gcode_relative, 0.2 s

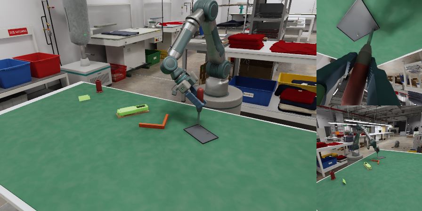R 489 62 129, -11 70 -71, -99 -17 -1, 32. Base. Camera 1449 383 588, -78 -47 -43, -50 86 -2

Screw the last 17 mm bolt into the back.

G91 G1 X-3.0 Y2.6 Z-1.4 A0.0 B0.0 C0.0 S20.0
